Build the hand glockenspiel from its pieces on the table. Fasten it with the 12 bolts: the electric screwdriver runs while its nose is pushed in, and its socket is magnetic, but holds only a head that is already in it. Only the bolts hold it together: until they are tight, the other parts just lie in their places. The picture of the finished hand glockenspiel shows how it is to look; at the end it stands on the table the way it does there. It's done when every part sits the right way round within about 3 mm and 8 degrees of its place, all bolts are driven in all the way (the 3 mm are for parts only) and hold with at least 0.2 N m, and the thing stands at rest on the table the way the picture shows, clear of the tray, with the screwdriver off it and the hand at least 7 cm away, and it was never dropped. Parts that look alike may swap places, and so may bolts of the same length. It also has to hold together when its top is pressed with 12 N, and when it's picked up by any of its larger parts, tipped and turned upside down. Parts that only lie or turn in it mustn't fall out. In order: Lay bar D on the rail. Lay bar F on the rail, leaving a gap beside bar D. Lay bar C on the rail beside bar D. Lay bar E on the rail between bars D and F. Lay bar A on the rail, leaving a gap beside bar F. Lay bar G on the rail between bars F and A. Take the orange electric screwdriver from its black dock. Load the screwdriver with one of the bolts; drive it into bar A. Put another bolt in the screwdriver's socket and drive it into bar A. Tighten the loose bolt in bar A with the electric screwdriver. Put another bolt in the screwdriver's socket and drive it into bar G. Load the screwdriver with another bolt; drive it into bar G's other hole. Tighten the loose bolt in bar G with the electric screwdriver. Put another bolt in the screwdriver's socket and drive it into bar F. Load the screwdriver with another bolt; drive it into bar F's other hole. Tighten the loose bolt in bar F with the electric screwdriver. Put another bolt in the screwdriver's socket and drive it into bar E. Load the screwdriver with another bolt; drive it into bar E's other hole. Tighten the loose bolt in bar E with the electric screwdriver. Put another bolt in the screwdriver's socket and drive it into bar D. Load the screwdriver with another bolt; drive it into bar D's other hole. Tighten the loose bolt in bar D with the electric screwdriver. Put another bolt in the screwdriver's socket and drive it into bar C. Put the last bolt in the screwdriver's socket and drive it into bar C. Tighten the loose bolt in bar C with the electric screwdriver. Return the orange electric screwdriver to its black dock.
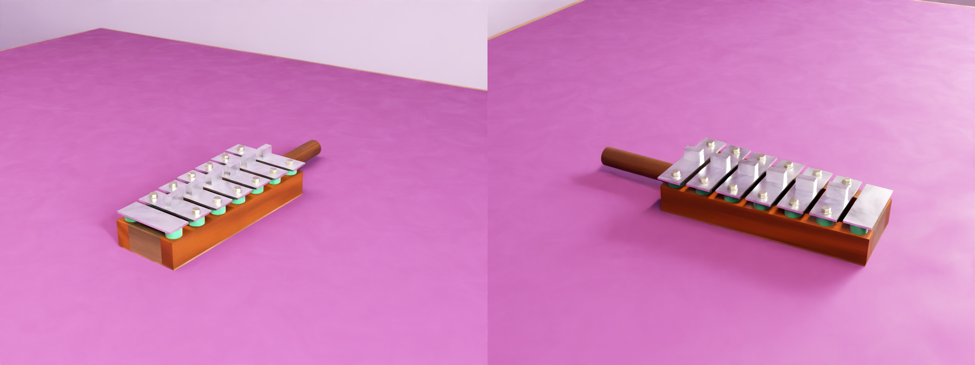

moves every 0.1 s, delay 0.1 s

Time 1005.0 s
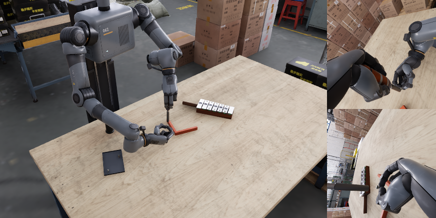C536 R504727517538492592583547470000t518540607i525554608m506545564r486543557e399694536 L504692516500600504486496599021t517473624i525436624m506435624r486457556e512676622

R500499501 L499507498500500500500i500513496
L499505500i500513496
L500503500i500513496
L501501500i500513495
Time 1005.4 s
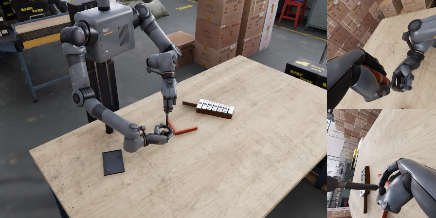C536 R504727517538492592583547470000t518540607i525554608m506545564r486543557e399694536 L503695515500600504486496599021t517473624i525436624m506435624r486457556e511676622

Ri500495497 L502500500i500513495
R500498500 L501500501i500513496
L500499503i500513496
L499499503i500513496
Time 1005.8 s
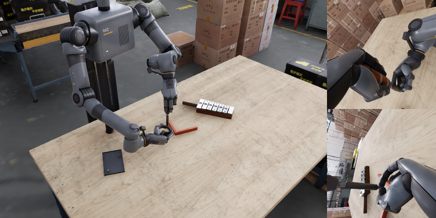C536 R504727517538492592583547470000t518540607i525554608m506545564r486543557e399694536 L504695515500600504486496599021t517473624i525436624m506435624r486457556e511676622

L498500501t504468488i500513496
L497500499i500513496
L497499498i500513496
Rt501502499 L499499498i500513496
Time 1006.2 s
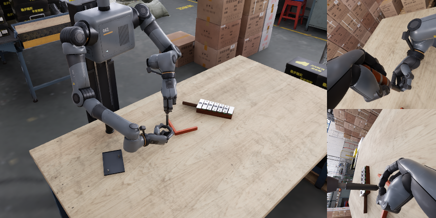C536 R504727517538492592583547470000t518540607i525553608m506545564r486543557e399694536 L503695515500600504486496599021t517473624i525436624m506435624r486457556e511676622

L501499498i500513496
L502499499i500513495
L503500501i500513495
L502499502i500513496
